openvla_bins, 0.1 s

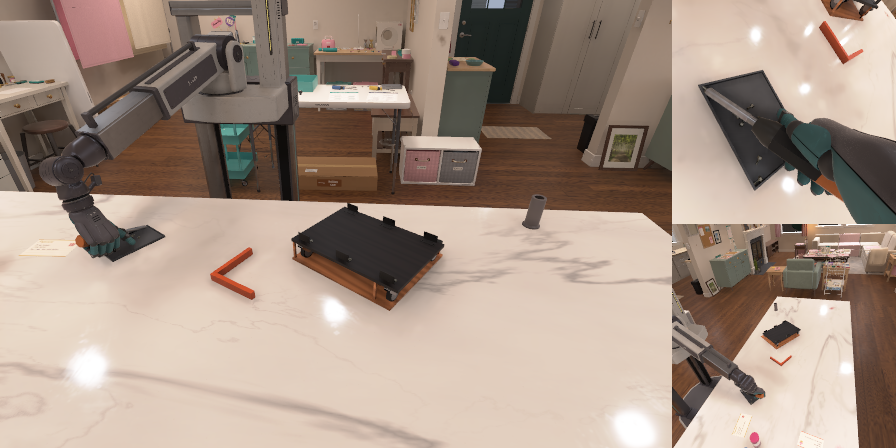R -621 75 974, -41 75 52, 87 49 -3, 0, tips 64 97 78, 21 42 86, 5 34 79, -11 32 75, -28 39 72. Base. Camera 573, -1 -86 -52

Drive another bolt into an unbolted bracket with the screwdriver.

128 128 129 128 128 128 0 128 128 128 128 128 128 128 128 128 128 128 128 128 128 128 128 128 128
